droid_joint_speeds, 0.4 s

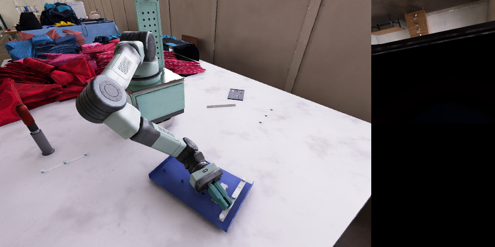R joints 42 94 40 109 -25 -76 134, 579 -55 48, 98 -2 -17, 2 100 0, 6. Camera 772 -308 553, -69 44 -58, 56 83 -3

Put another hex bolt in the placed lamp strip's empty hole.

[0.00, 0.00, 0.01, -0.01, 0.00, 0.01, 0.01, 0.77]
